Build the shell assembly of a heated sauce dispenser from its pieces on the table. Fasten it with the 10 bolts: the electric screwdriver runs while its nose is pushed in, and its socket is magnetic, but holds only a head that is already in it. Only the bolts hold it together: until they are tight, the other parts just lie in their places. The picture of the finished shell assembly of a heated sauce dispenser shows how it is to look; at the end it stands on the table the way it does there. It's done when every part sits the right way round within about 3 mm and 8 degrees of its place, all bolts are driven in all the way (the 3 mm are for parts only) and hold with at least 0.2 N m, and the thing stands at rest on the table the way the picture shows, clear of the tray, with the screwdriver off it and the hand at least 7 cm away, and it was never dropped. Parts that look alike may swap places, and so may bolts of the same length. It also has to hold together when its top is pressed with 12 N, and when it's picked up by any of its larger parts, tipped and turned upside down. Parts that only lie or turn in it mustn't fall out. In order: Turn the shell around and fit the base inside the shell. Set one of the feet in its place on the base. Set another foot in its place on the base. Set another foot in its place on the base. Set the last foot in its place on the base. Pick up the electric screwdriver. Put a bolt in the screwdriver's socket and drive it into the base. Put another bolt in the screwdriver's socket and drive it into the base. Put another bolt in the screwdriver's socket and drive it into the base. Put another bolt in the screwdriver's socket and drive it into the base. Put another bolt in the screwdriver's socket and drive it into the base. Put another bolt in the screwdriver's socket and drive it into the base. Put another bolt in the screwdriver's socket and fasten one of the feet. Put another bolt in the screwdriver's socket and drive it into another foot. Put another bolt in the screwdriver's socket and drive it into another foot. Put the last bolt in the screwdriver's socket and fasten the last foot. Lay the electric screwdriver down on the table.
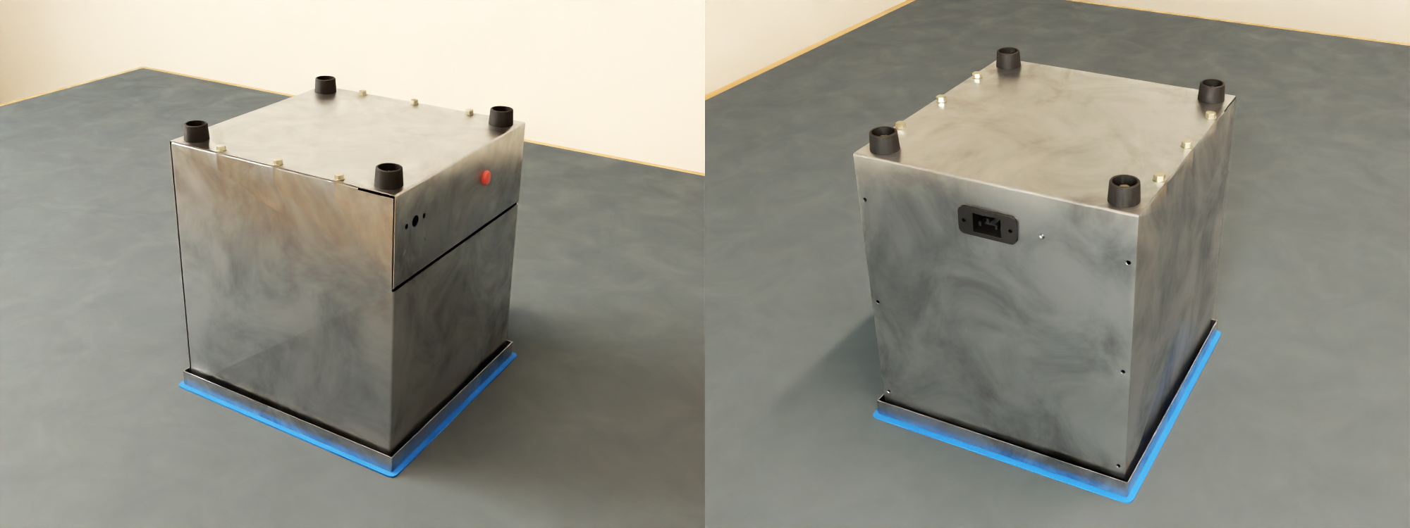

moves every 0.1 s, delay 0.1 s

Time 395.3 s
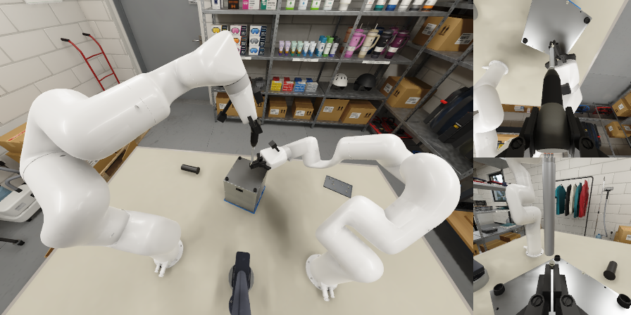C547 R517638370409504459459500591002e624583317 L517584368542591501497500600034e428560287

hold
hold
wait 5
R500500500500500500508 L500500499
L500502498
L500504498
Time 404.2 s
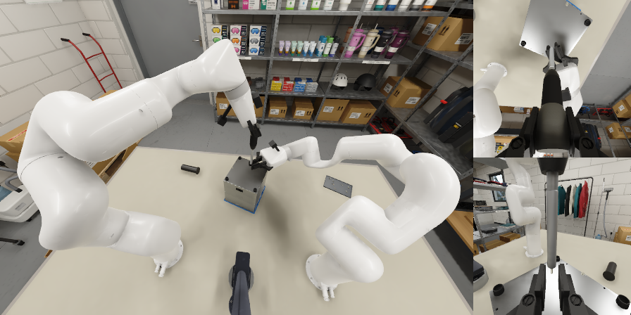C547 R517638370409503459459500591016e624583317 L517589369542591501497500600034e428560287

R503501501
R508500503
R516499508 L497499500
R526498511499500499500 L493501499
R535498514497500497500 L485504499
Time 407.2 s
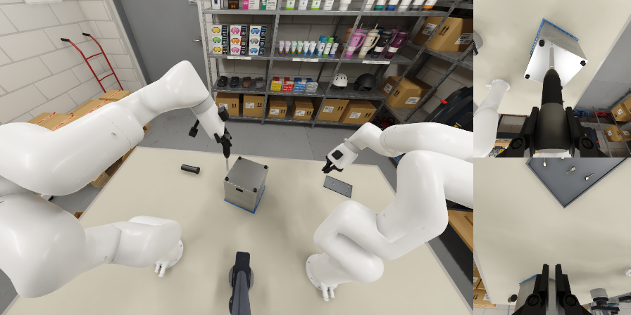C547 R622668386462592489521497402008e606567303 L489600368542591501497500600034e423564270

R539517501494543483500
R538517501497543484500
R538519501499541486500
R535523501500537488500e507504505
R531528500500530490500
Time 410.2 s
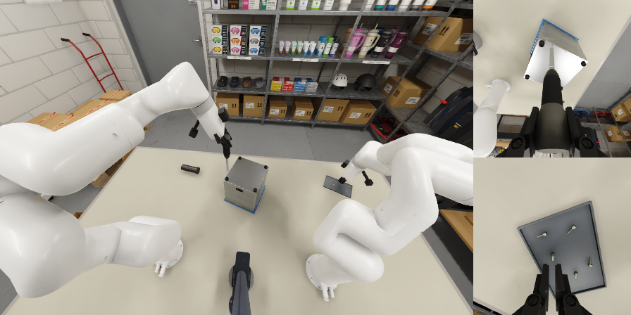C547 R654692386496600504422499437008e612572310 L489601368542591501497500600034e423564270

R500509500 L500505500
R500508500 L500504500
R500506500 L500503500
R500504500 L500502500
L499501500
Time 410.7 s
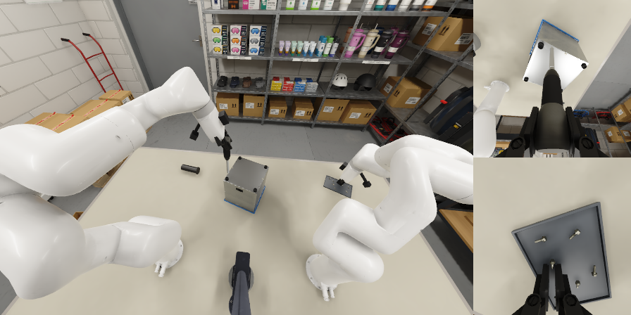C547 R654696386496600504423499436008e613574312 L489604368542591501497500600034e423564269

hold
R500502500 L500500499
hold
L502499500
L501499501
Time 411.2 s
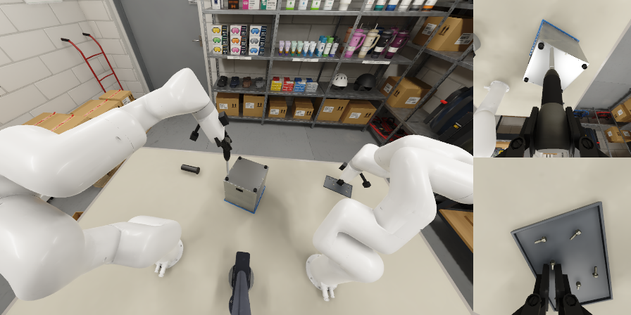C547 R654697387496600504423499436008e613574312 L490605368542591501497500600034e423564269

L500499502
L499499501
L499499500
L499500499
hold
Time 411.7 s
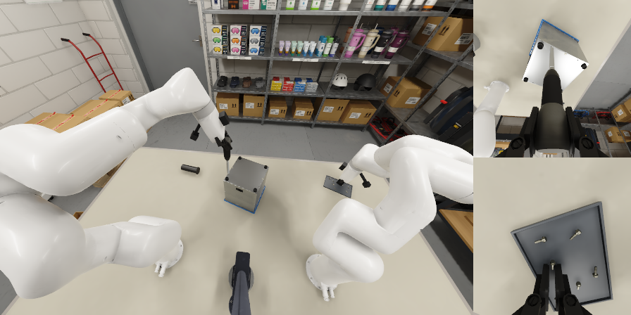C547 R654697387496600504423499436008e613574312 L490605368542591501497500600034e423564270

L500501500
hold
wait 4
R500502499500500500495
L500500500
L500501500
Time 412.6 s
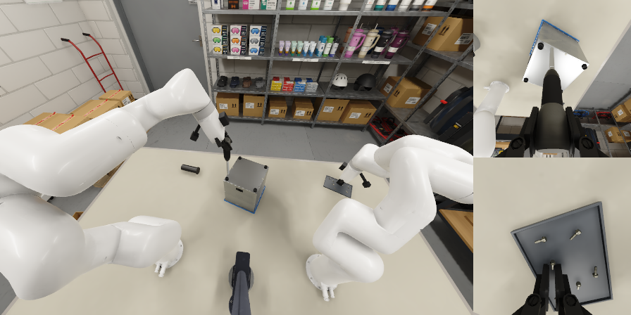C547 R654697387496600504423500436008e613574312 L490605368542591501497500600034e423564269

R500502499500500500490 L500502500
R500499499 L500502500
L499501500
R500501500
L499499500
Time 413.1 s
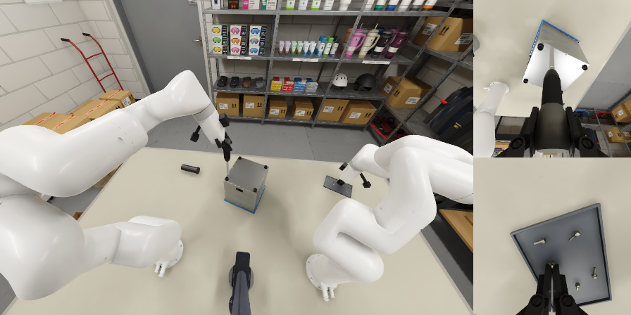C547 R654697386497600503423499436002e613574312 L490606368542591501497500600034e423564269

R499501501500500500506 L499500499
R499500501 L500500499
R499498501 L501499499
R500493500 L502499500
R500489500 L502500501
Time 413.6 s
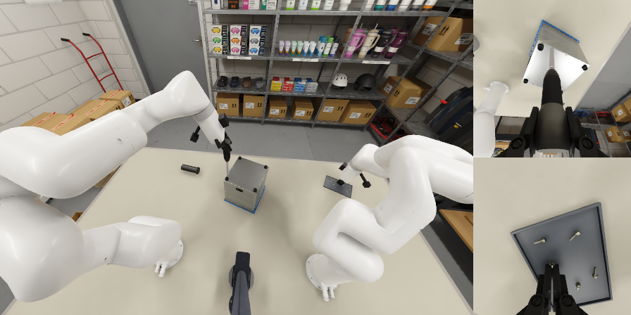C547 R654697386497600503423499436002e613574312 L489606368542591502497500600034e423564269

R501486500 L500500502
R500488500 L499500502
R500489500 L498500501
R500492500 L498500499
R500496500
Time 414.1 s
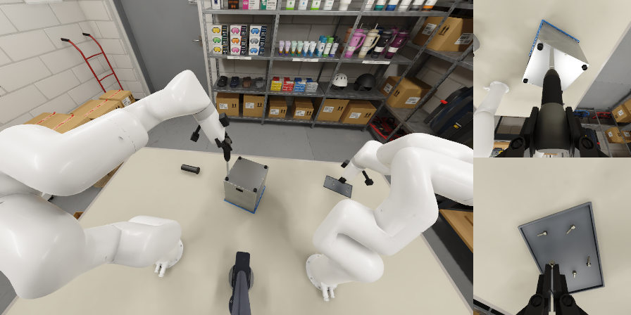C547 R654691386497600504423500436002e611571309 L490606368542591501497500600034e423564270

L500500499
L501500500
hold
hold
hold
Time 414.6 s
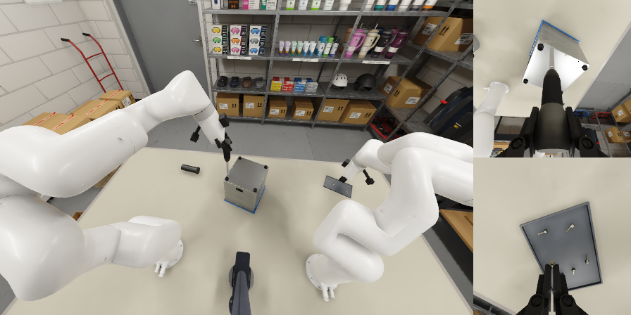C547 R654690386497600504423500436002e611571309 L489606368542591501497500600034e423564269

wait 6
R499495500500498500500 L500501500
R498490500500496501500 L500502500
R495481501500490503500 L500503500
R492476500499482506500 L500505500
R487472501500473509500 L500506500
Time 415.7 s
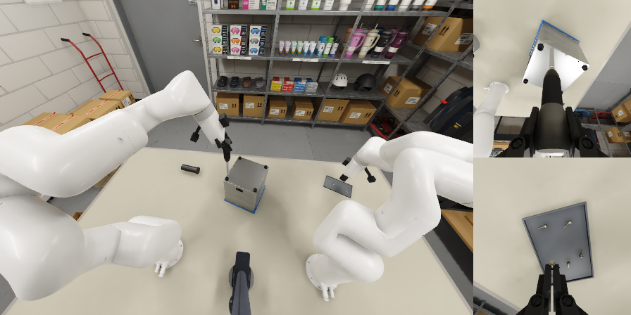C547 R652685386494600503430498429002e610570307 L489606368542591501497500600034e423564269

R481471501500466511500 L500506500
R474473501501461513500
R469476502502458515500
R467480502504459516500e508503500 L500505500
R465482502506459517500
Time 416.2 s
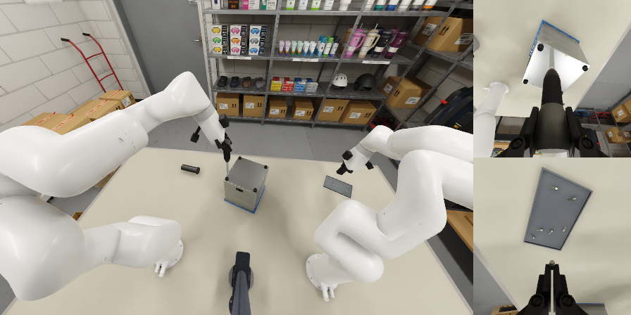C547 R641671387474596495488491401002e609568304 L489607368542591501497500600034e423564269

R464482502509459518500
R464484502510461519500
R465484502512462520500
R464484502513463521500
R464484501515464521500
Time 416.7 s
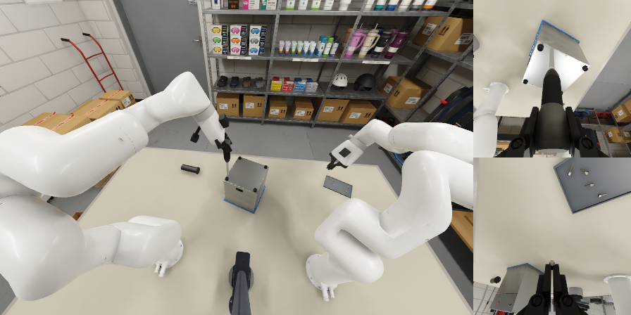C547 R622662388452586485555516418002e613570305 L489607368542591501497500600034e423564269

R464484501517465522500 L500505499
R464483502519466523500
R464483502520468523500e514509505
R464484502522469524500 L501505500
R464484502523471525500
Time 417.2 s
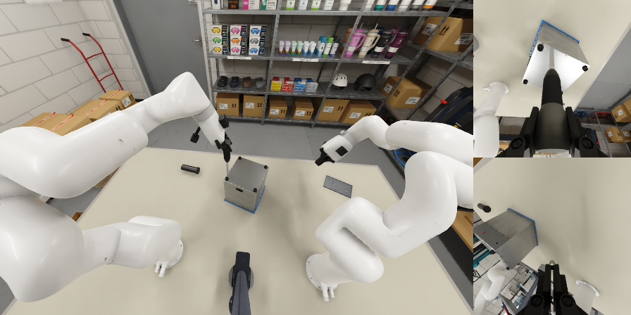C547 R604653388433570475574562474002e618573308 L489607368543591501497500600034e423564269

R465483502524474525500 L500505500
R465483502525475526500 L500505500
R465483502526477526500 L500506500
R466484501526478526500
R467483502528481526500
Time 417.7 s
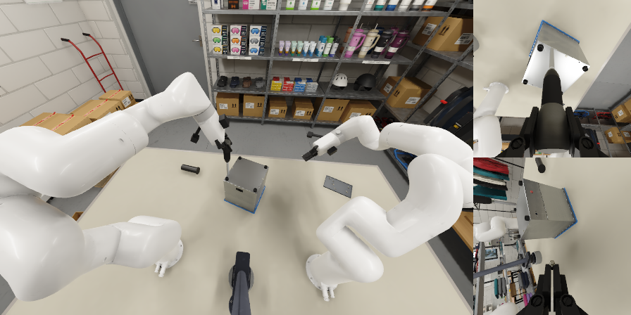C547 R585645389419549468537585537002e624579310 L489608368542591501497500600034e423564269

R464483501529482528500
R465485501530485528500e517516504
R465487499530487528500
R464489497531489528500
R463490494532490529500
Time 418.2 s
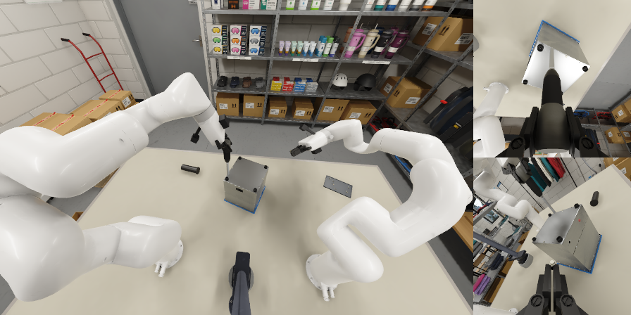C547 R567637389411525462482557580002e631586313 L489608368542591501497500600034e423564269

R467494492529493527500
R472497492525495524500
R481499494519497517500
R485500495513498512500 L500505500
R492499498507500506500
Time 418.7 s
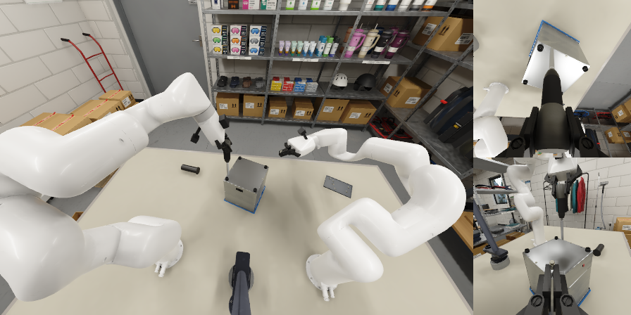C547 R553634386409505459459505591002e638595315 L489608368542591501497500600034e423564269

R498501499
L500505500
hold
hold
hold
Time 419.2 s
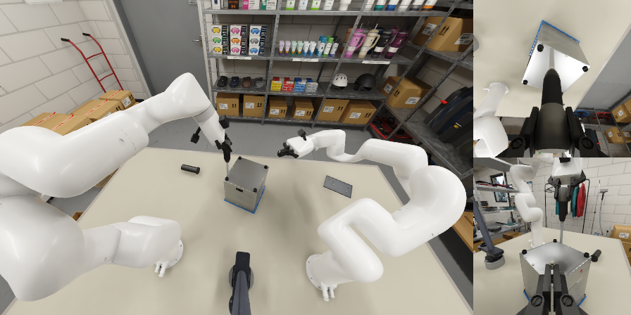C547 R552634385409503460460500591002e639596315 L489608368542591501497500600034e423564269

L500505500
hold
hold
hold
hold
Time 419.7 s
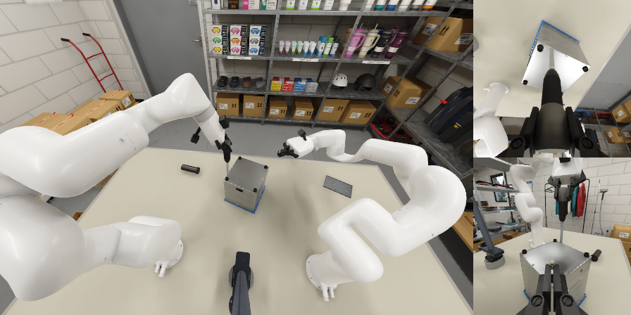C547 R552634385409504460460500591002e639596315 L489608368542591501497500600034e423564269

hold
hold
hold
hold
hold
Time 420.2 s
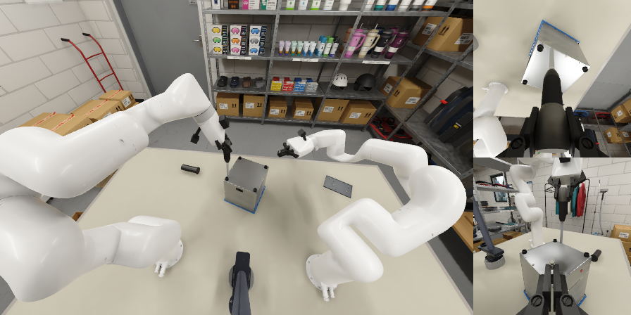C547 R552634385409504460460500591002e639596315 L489608368542591501496500600034e423564269

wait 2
R499500500
R495501498
R489501495 L500503500
R479502491 L500501500
R471503487 L500498500
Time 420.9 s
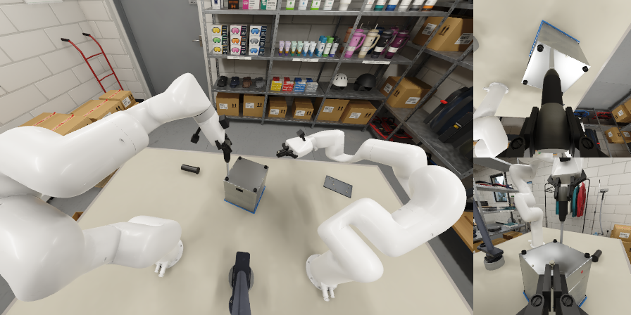C547 R550635384409503460459500591002e638596315 L489608368542591501497500600034e423564269

R461505483 L501494500
R457505481 L502488500
R455505480 L507479500
R460505482 L511474500
R467504486 L520473500
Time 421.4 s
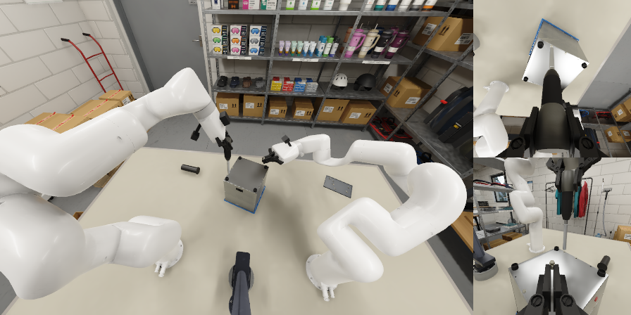C547 R530637376409503459459500591002e635592316 L491603368542591502497500600034e423564270

R472502487 L528470501
R482501493 L535473501
R488501494 L537475502
R495501499 L536478501
L533481501
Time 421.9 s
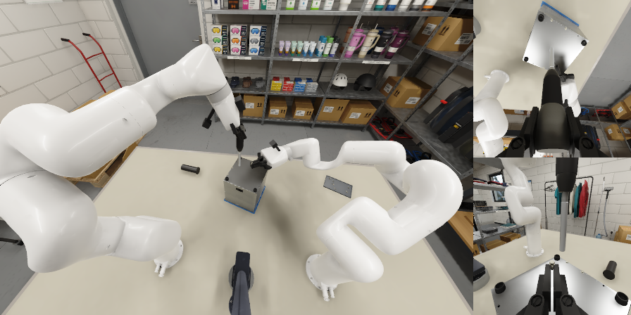C547 R517638370409504460460500591002e632591318 L507589369542591501497500600034e426561282

L524486501
L517490501
L508494501
R500500500
hold
